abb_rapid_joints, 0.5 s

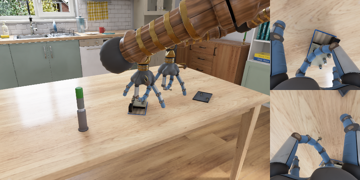R joints 45 73 -106 88 73 -73 -54, 707 -251 48, 0 0 -100, -21 98 0, 0, tips 0 -9 162, 115 0 177, 0 9 162, -124 0 174. L joints 22 63 -92 83 64 -83 -17, 692 -4 57, 1 -2 -100, -17 98 -2, 0, tips 0 10 162, 127 0 171, 1 -9 162, -127 0 171. Torso joints 384. Base. Camera 19 726 524, 66 -65 -38, -70 -71 0
T_ROB_R: MoveAbsJ [45.2,73.2,-106.3,88.0,72.7,-73.4,-54.5], vmax, fine, tool0;
T_ROB_R: g_MoveTo 0.0;
T_ROB_R: Set_thumb [0.0,-9.3,162.5];
T_ROB_R: Set_index [115.3,0.1,176.9];
T_ROB_R: Set_middle [-0.2,8.7,162.4];
T_ROB_R: Set_ring [-124.1,0.1,174.1];
T_ROB_L: MoveAbsJ [21.8,63.2,-92.4,83.0,63.6,-83.3,-17.1], vmax, fine, tool0;
T_ROB_L: g_MoveTo 0.0;
T_ROB_L: Set_thumb [0.0,9.8,161.9];
T_ROB_L: Set_index [126.6,0.0,171.4];
T_ROB_L: Set_middle [0.9,-8.6,161.7];
T_ROB_L: Set_ring [-126.6,-0.2,171.3];
Set_torso [383.9];
Set_base [0.0,0.0,0.0];

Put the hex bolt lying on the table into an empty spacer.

T_ROB_R: g_MoveTo 0.2;
T_ROB_R: Set_thumb [0.0,-6.2,160.2];
T_ROB_R: Set_index [116.3,0.1,176.7];
T_ROB_R: Set_middle [-0.2,2.1,157.6];
T_ROB_R: Set_ring [-129.8,0.1,170.0];
T_ROB_L: MoveAbsJ [21.8,63.1,-92.4,82.9,63.6,-83.2,-17.1], vmax, fine, tool0;
T_ROB_L: g_MoveTo 18.3;
T_ROB_L: Set_thumb [0.0,21.8,162.6];
T_ROB_L: Set_index [135.0,0.0,165.9];
T_ROB_L: Set_middle [0.7,-20.6,162.5];
T_ROB_L: Set_ring [-135.1,-0.2,165.8];
Set_base [-0.1,0.0,0.0];
